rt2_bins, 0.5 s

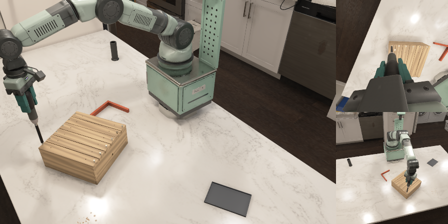R 637 -25 292, -1 1 -100, -73 -69 0, 34. Camera 762 914 913, -48 -62 -62, -79 61 0

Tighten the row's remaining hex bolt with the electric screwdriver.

0 128 126 122 128 128 128 255
